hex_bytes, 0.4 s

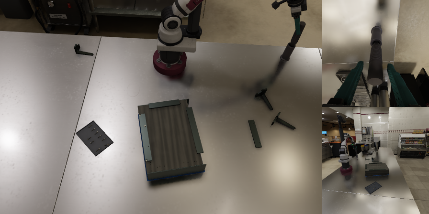R 635 904 1019, 41 90 -10, 25 -1 97, 52. Camera 1108, 0 84 54, 100 0 0

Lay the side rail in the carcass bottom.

7297225C482782688158F
